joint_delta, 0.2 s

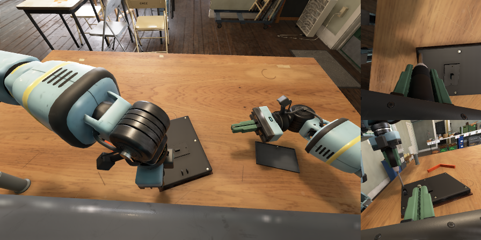R joints 66 49 -57 85 -31 71 -99, 463 -163 135, -18 98 -8, 98 18 0, 2. L joints 119 25 -100 134 -94 82 22, 304 69 147, 0 0 -100, 100 6 0, 31. Torso joints 417. Base. Head 3 54. Camera 182 4 555, 59 3 -81, 5 -100 0

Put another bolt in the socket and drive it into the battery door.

R500500500500500500500502 L506500509501512506508470 B500500500
